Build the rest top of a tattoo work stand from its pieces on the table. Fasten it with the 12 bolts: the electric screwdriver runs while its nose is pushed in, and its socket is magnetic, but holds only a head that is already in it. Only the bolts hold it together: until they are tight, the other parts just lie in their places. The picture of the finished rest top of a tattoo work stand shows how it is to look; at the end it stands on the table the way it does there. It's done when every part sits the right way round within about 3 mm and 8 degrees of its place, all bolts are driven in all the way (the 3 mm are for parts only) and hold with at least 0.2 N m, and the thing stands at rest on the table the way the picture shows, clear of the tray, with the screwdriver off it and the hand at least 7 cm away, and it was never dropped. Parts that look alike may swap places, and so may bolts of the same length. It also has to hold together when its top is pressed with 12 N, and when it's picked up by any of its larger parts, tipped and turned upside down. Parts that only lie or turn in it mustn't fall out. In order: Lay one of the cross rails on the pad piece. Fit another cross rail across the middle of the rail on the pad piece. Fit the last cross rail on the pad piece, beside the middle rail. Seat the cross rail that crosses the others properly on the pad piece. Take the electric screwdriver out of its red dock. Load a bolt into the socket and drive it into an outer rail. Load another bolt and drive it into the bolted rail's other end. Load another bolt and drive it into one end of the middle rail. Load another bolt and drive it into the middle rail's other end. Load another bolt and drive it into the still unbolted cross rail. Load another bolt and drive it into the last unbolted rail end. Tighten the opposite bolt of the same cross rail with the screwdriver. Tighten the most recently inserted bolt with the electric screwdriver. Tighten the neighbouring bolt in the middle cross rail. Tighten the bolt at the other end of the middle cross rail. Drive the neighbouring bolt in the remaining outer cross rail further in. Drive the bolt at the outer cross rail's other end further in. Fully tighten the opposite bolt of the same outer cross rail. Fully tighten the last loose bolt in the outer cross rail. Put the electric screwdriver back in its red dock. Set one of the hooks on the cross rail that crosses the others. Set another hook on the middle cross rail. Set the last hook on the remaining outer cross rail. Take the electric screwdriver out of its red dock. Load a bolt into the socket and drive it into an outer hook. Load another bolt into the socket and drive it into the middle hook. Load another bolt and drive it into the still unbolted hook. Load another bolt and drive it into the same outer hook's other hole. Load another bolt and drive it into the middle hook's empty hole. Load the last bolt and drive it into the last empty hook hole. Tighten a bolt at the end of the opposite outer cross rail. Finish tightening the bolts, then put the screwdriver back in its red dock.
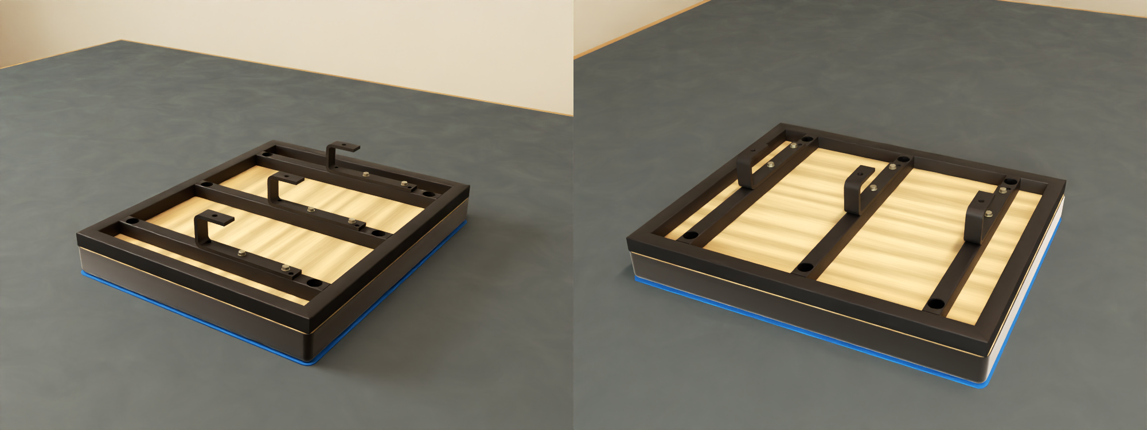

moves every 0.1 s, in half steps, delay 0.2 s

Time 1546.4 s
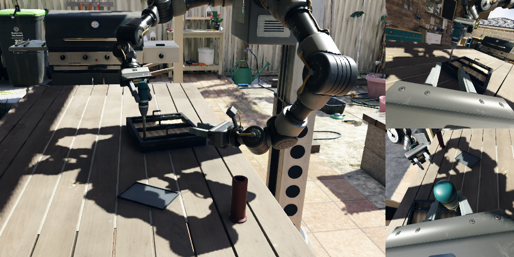C520 R459587566541564435415501447036e465514660 L503601536415502552552499585040e585543477

hold
hold
R500502500
R500496500
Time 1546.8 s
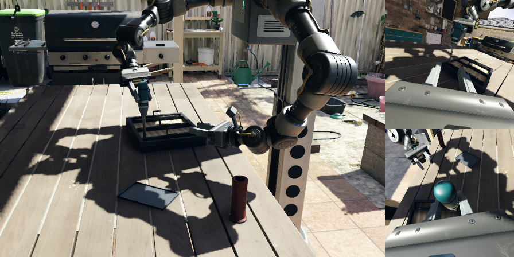C520 R459587566541564435415501447036e465514661 L503601536415502552552499585040e585543477

R500494500
hold
hold
hold
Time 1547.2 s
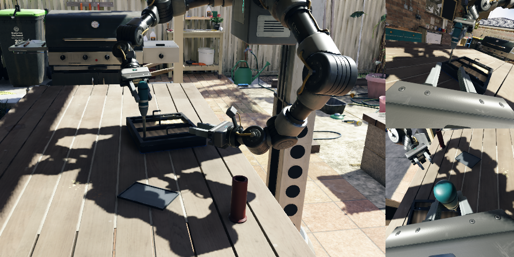C520 R459587566541564435415501447036e465514661 L503601536415502552552499585040e585543477

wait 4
R500492500
R500486502498502500500
R498482502
hold
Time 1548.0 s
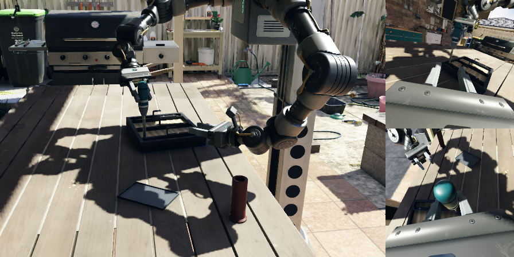C520 R459587566541564435415501447036e465513661 L503601536415502552552499585040e585543477

R500494500
R500498500500500502500
hold
hold
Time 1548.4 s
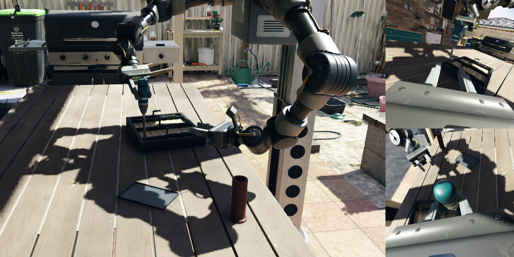C520 R459585566540564434415501448036e464512662 L503601536415502552552499585040e585543477

hold
hold
hold
hold
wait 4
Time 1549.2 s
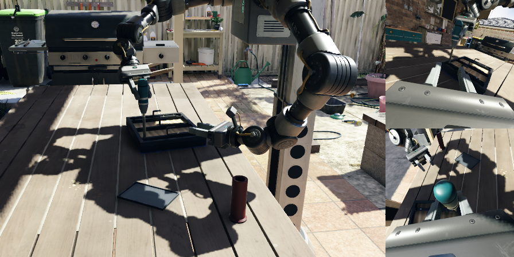C520 R459585566540564434415501448036e464512662 L503601536415502552552499585040e585543477

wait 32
R500496500
R500492500
R498480500
R498466502
R502452504
R509440505
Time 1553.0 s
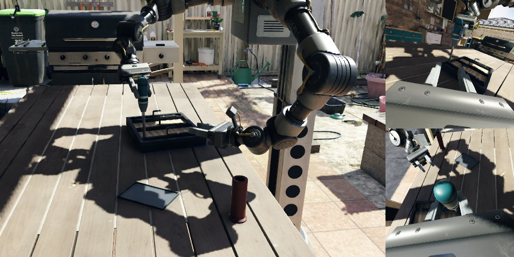C520 R458582566540564434415500448036e464510663 L502601536415502552552499585040e585543477

R525444510
R546456515
R571476525
R588488533
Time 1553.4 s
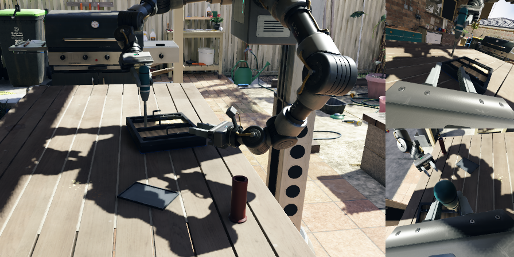C520 R463572568540564434414500448036e462504669 L503601536415502552552499585040e585543477

R598496536500498500500
R594498537
R581508530
R559522522
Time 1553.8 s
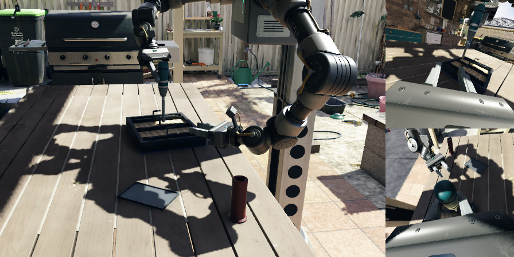C520 R478570573539565435415499448036e461505677 L503601536415502552552499585040e585543477

R535532512
R515538505
R504532502
R500522500
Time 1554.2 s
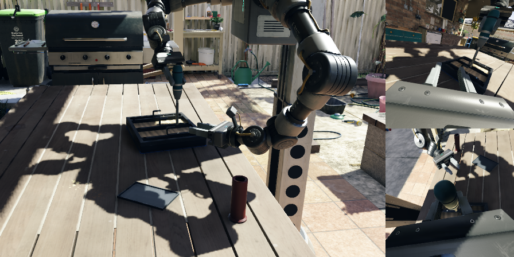C520 R489576577540564435415500448036e461511682 L503601536415502552552499585040e585543477

R502512500
hold
R500500502
hold
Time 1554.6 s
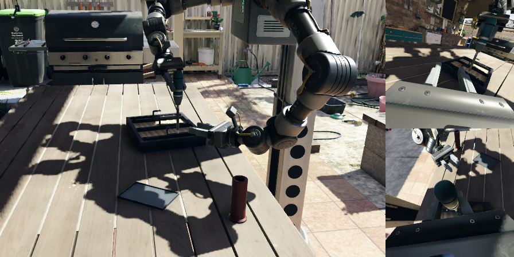C520 R489580577540564435415500448036e462513682 L503601536415502552552499585040e585543477

hold
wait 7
R502504500
R504510502
R504516502
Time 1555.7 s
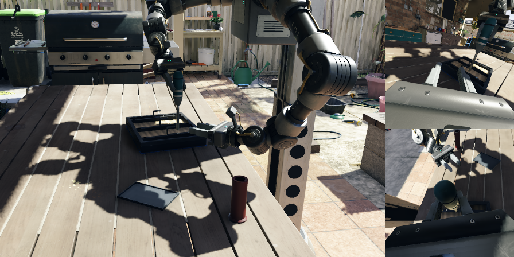C520 R489580577540564435415500448036e462513682 L503601536415502552552499585040e585543477

R500514502
R500510500
hold
hold
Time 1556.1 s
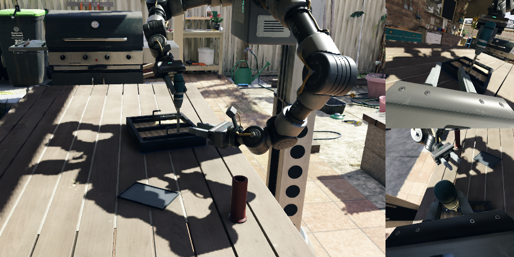C520 R489583577540564435415500447036e462515681 L503601536415502552552499585040e585543477

hold
hold
hold
hold
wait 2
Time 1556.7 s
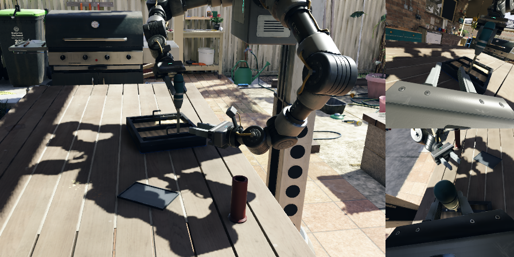C520 R490583577540564435415500447036e462515681 L503601536415502552552499585040e585543477

hold
R500500502
R500498502
hold
R500498500
hold
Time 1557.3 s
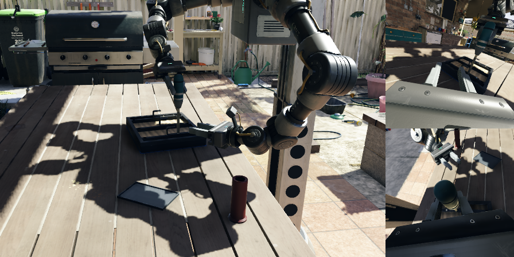C520 R489583577540564434415500448036e462515682 L503601536415502552552499585040e585543477

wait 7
R500498502
R500500502
hold
hold
hold
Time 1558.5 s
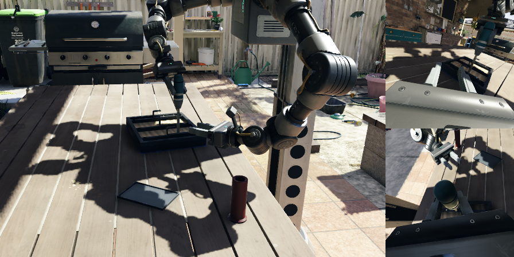C520 R489583577540564435415500448036e462515681 L503601536415502552552499585040e585543477

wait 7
R500498502502496500500
R502496502502490500500
R502492502502486500500
hold
hold
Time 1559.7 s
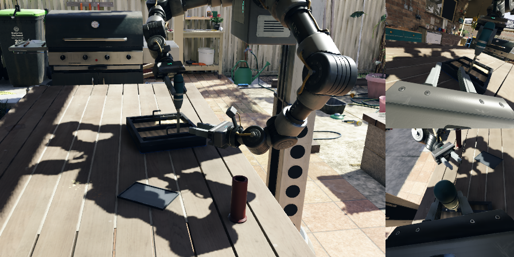C520 R490583577542564436416500445036e462515681 L503601536415502552552499585040e585543477

hold
hold
hold
R498504500
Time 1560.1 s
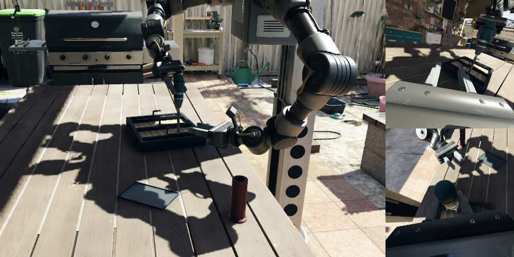C520 R490582577544565438419500442036e462513679 L503601536415502552552499585040e585543477

R500514500
R500518500
R500506502500502500500
R500492502
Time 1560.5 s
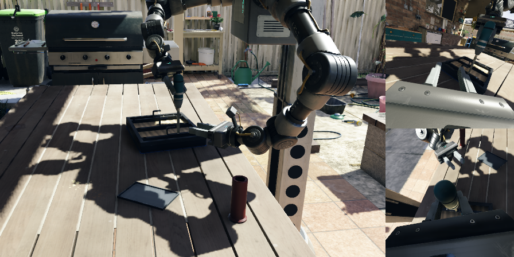C520 R490583577545565438419500442036e462514679 L503601536415502552552499585040e585543477

R498500500500500500500
hold
hold
hold
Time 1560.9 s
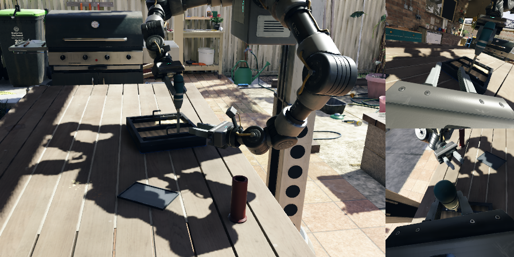C520 R490583577544564438418500442036e462514679 L502601536415502552552499585040e585543477

hold
hold
R500500500
R500496500
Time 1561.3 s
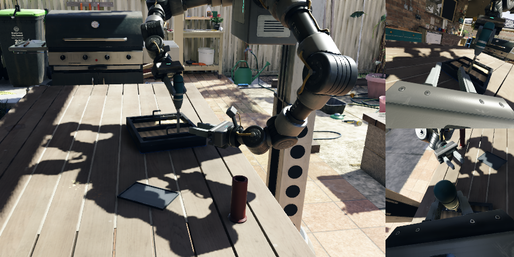C520 R489583577545564438419500442036e462514679 L503601536415502552552499585040e585543477

R500494500
hold
hold
hold
hold
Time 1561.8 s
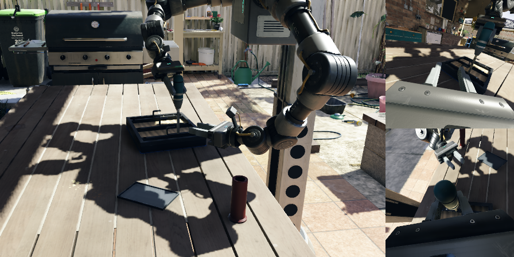C520 R489583577545564438419500442036e462514679 L502601536415502552552499585040e585543477

hold
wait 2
R500502500
R500514500500502500500
R500514500
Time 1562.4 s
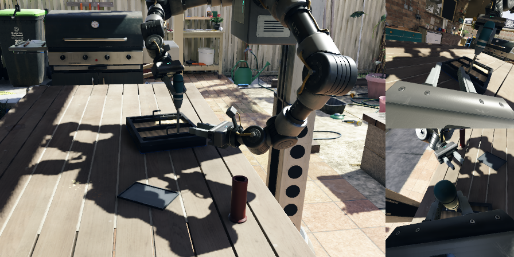C520 R489582577545564438419500442036e462514679 L503601536415502552552499585040e585543477

R500498500498502500500
R500488500
R500502500500502500500
hold
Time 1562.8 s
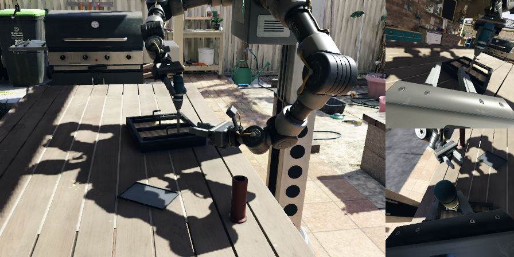C520 R489583577545564438419500442036e462514679 L503601536415502552552499585040e585543477

hold
R500502500
hold
hold
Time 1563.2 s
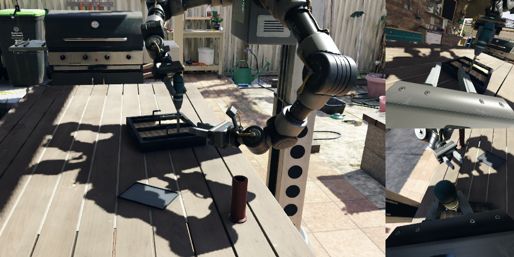C520 R489583577544564438418500442036e462514679 L503601536415502552552500585040e585543477

R500498500500498500500
R500494500
R500494500
hold
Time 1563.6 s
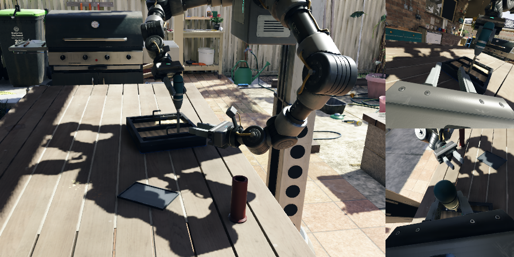C520 R489583577545564438419501442036e462514679 L503601536415502552552499585040e585543477

hold
hold
hold
hold
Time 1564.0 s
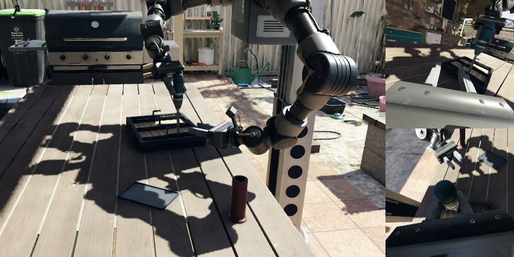C520 R489583577545565438419501442036e462513678 L503601536415502552552499585040e585543477

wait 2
R500508502
R500518502
R500514502
R500496502500502500500
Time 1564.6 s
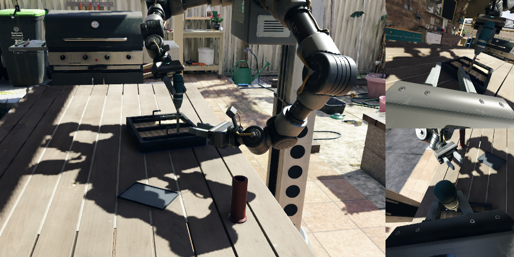C520 R489583577545564438419500442036e462514679 L503601536415502552552499585040e585543477

R500492500
R498500500500500500500
hold
hold
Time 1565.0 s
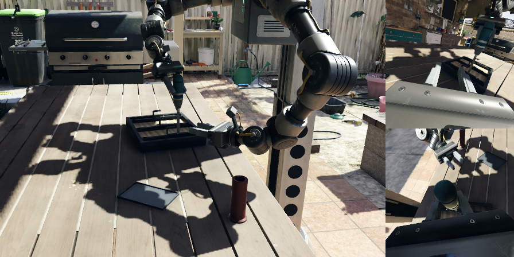C520 R489583577545564438418501442036e462514679 L503601536415502552552499585040e585543477

hold
hold
hold
R500496500
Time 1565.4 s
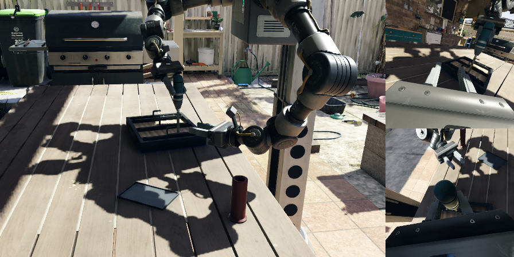C520 R489583577545564438419501441036e462514679 L503601536415502552552499585040e585543477

R500488500500502500500
R500482500
hold
hold
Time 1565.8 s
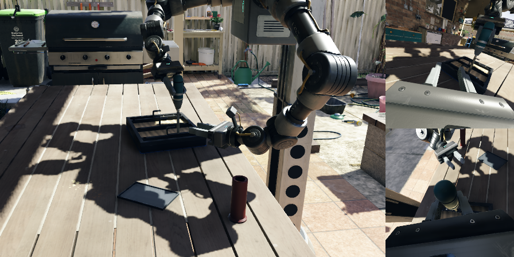C520 R489582577545564438419501442036e462513679 L503601536415502552552499585040e585543477

hold
hold
hold
hold
hold
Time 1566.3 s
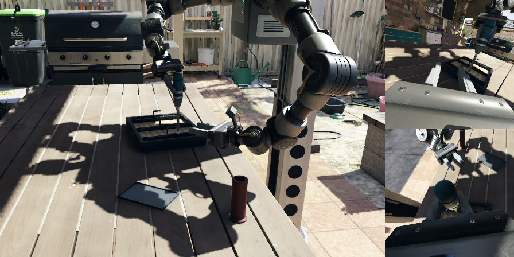C520 R489581577545564438419501442036e462513679 L503601536415502552552499585040e585543477

hold
R500496500
R500492500
R500482502
R500466502
R506454503
R523452510
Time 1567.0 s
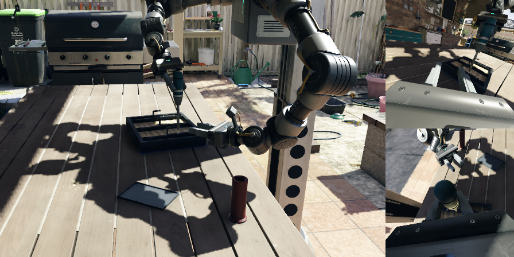C520 R489578577545564438418501442036e462511680 L503601536415502552552499585040e585543477

R544460520
R569478529498500500500
R580496532
R565516526
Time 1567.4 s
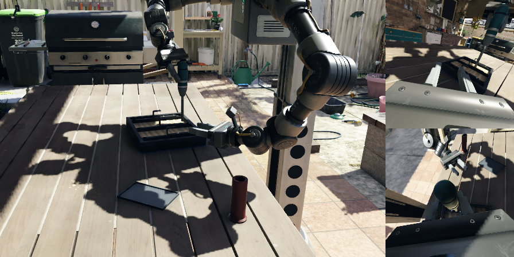C520 R497571580544564438418500442036e461508684 L503601536415502552552499585040e585543477

R542530516500498500500
R519544506
R506546503
R500536502
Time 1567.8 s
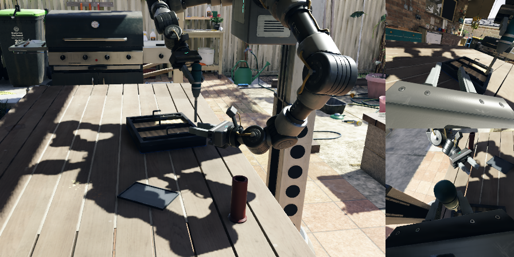C520 R507576583545564438419500442036e462514685 L503601536415502552552499585040e585543477

R500522502
R500508500
hold
hold
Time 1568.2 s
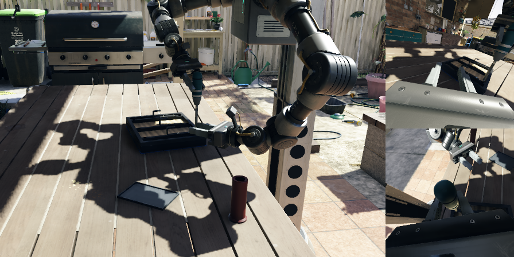C520 R507582584545564438419500442036e463518685 L503601536415502552552499585040e585543477

hold
hold
R500498502
hold
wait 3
